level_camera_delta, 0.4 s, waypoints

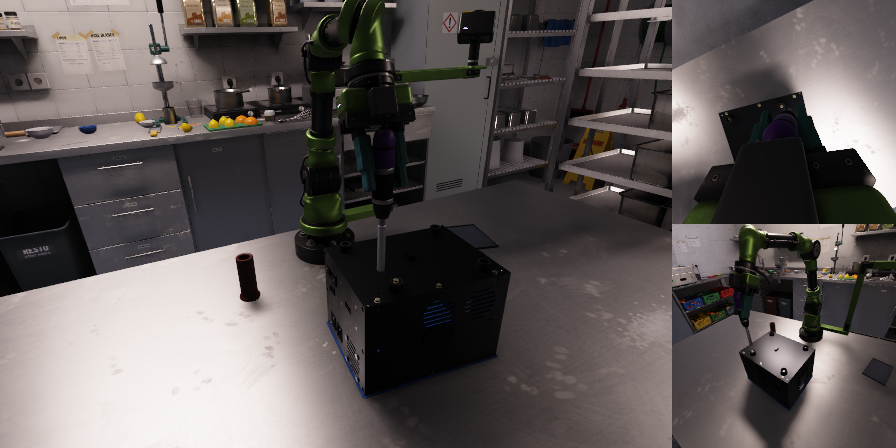R 61 167 499, 12 91 -39, -97 2 -24, 35. Camera 524, -1 42 91, 100 3 0

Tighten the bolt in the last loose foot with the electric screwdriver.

R523507493500507500466
